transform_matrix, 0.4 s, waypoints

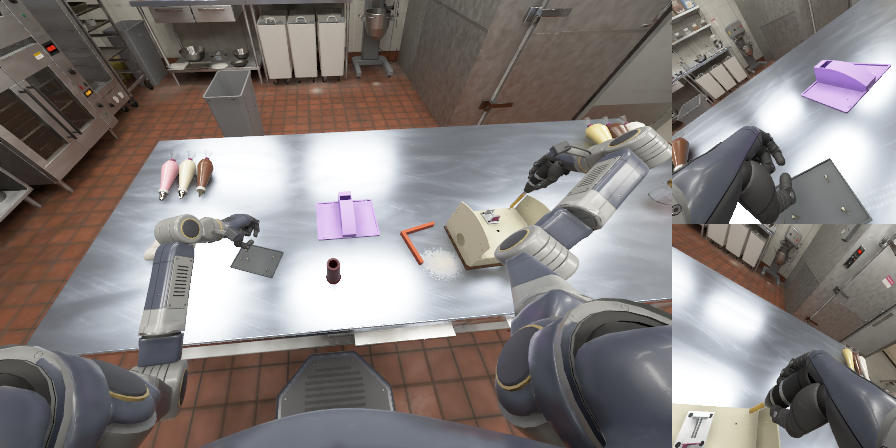R 564 -645 208, 7 -1 -100, 94 -33 7, 27, tips 16 27 124, 23 68 125, 7 69 125, -10 43 56, -22 42 51. L 503 222 76, -4 -20 -98, -95 31 -2, 3, tips 17 -34 106, 18 -60 108, 6 -43 74, -10 -40 66, -22 -39 59. Base. Camera 107 -7 674, 59 -4 -80, -7 -100 0
right matrix: 0.330 0.942 0.067 0.564 0.944 -0.330 -0.006 -0.645 0.017 0.066 -0.998 0.208; gripper: 0.027; thumb: 0.016 0.027 0.124; index: 0.023 0.068 0.125; middle: 0.007 0.069 0.125; ring: -0.010 0.043 0.056; little: -0.022 0.042 0.051
left matrix: -0.311 -0.949 -0.043 0.503 -0.929 0.313 -0.199 0.222 0.203 -0.021 -0.979 0.076; gripper: 0.003; thumb: 0.017 -0.034 0.106; index: 0.018 -0.060 0.108; middle: 0.006 -0.043 0.074; ring: -0.010 -0.040 0.066; little: -0.022 -0.039 0.059
base: 0.000 0.000 0.000

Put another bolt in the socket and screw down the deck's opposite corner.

right matrix: 0.331 0.942 0.063 0.563 0.944 -0.330 -0.018 -0.646 0.004 0.065 -0.998 0.210; gripper: 0.011; thumb: 0.019 0.057 0.113; index: 0.022 0.054 0.120; middle: 0.006 0.055 0.119; ring: -0.011 0.043 0.056; little: -0.021 0.042 0.051
left matrix: -0.596 -0.796 0.110 0.482 -0.788 0.605 0.112 0.265 -0.156 -0.020 -0.988 0.040; index: 0.018 -0.061 0.107; middle: 0.007 -0.043 0.075
